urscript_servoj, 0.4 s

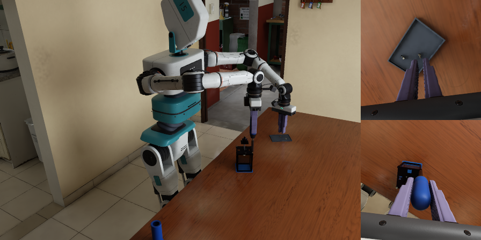R joints 103 15 -102 79 -76 84 33, 505 -44 999, 1 0 -100, 49 -87 0, 32. L joints 86 53 -114 76 -85 63 -81, 506 393 800, 0 0 -100, -98 22 0, 11. Torso joints 392. Base. Camera 1050 -1384 1700, -53 74 -41, 82 56 -5
servoj([1.8035, 0.2575, -1.7802, 1.3855, -1.3299, 1.4596, 0.5832]) # right
rq_move(192) # right
servoj([1.4951, 0.9229, -1.9834, 1.3223, -1.4912, 1.1015, -1.4059]) # left
rq_move(234) # left
set_torso([0.392])
set_base([0.000, 0.000, 0.0000])

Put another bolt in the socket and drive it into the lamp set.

servoj([1.7962, 0.2580, -1.7841, 1.3880, -1.3360, 1.4519, 0.5847]) # right
rq_move(212) # right
servoj([1.4953, 0.9236, -1.9836, 1.3234, -1.4919, 1.1010, -1.4053]) # left
set_base([0.000, 0.000, 0.0002])
